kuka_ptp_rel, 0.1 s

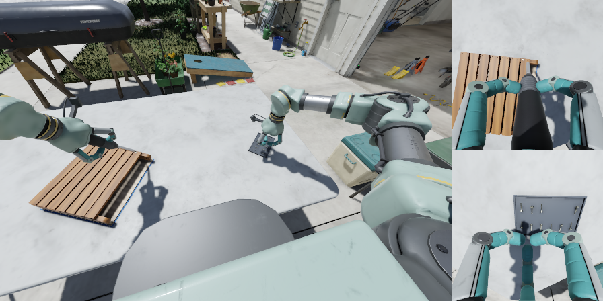R joints 84 54 -98 93 -118 88 -94, 514 -327 823, 2 6 -100, 31 -95 -5, 10, tips 0 -13 133, 11 6 132, -11 6 132. L joints 105 63 -103 116 -121 74 -44, 533 287 980, 46 -18 -87, 11 -96 25, 27, tips 0 23 132, 16 -10 132, -19 -11 132. Torso joints 328. Base. Head -15 50. Camera 99 -18 1357, 61 -17 -77, -26 -97 0

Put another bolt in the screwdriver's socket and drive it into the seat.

R: PTP_REL {A1 -1.04, A2 -0.05, A3 0.05, A4 -0.50, A5 -0.18, A6 -1.02, A7 0.12}
R: GRIP(9.8)
L: PTP_REL {A1 -0.28, A2 0.21, A3 -0.04, A4 0.15, A5 -0.21, A6 -0.26, A7 0.11}
L: GRIP(12.4)
